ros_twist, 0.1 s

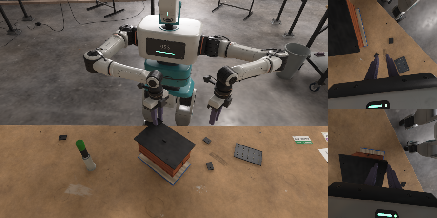R 403 29 960, 4 6 -100, -90 44 -1, 31. L 399 301 1037, 0 0 -100, -90 44 0, 24. Base. Camera 1069 207 1767, -67 -15 -72, -24 97 2

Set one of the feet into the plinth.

right_twist: {linear: {x: 0.000, y: -0.002, z: 0.010}, angular: {x: 0.00, y: 0.00, z: 0.00}}
right_gripper: {position: 0.021}
left_twist: {linear: {x: 0.000, y: 0.000, z: 0.000}, angular: {x: 0.00, y: 0.00, z: 0.00}}
left_gripper: {position: 0.024}
cmd_vel: {linear: {x: 0.000, y: 0.000}, angular: {z: 0.00}}
